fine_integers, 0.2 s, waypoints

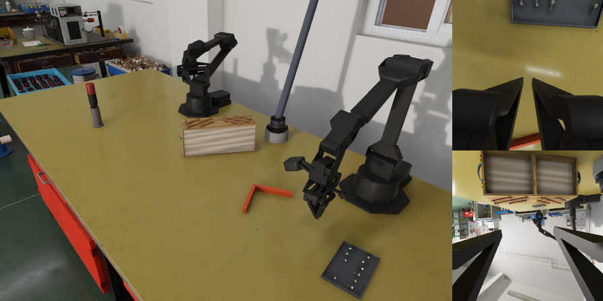R 197 -277 222, 35 88 -32, -93 37 -2, 66. L 368 449 78, 6 0 -100, 99 14 5, 11. Camera 1002 781 664, -58 -64 -50, -74 67 1
19703,-27710,22158,-11270,16298,7813,6597,36767,44911,7802,20271,23457,580,1122

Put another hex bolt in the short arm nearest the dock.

19691,-27692,22167,-11271,16298,7829,6598,36691,49063,6973,20441,24256,1323,1124
